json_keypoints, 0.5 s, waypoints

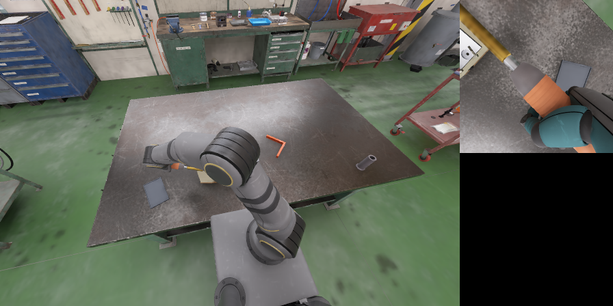R 450 328 967, 88 -9 -46, -41 34 -85, 0, tips 30 55 85, 17 30 60, 5 29 59. Base. Camera 12 146 1542, 58 -12 -80, -20 -98 0
{"arm": {"points": [344.1, 338.8, 1022.4, 454.2, 324.4, 975.6, 446.0, 331.3, 958.6], "thumb": [30.2, 54.9, 85.3], "index": [16.6, 29.8, 59.5], "middle": [4.7, 29.1, 58.7]}, "base": [0.0, 0.0, 0.000]}

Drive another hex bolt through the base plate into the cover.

{"arm": {"points": [342.0, 339.9, 1022.3, 451.4, 325.6, 974.1, 443.0, 332.1, 957.2], "thumb": [28.1, 57.8, 83.0], "index": [17.7, 37.9, 45.6], "middle": [4.7, 40.1, 47.7]}, "base": [0.0, 0.2, 0.000]}
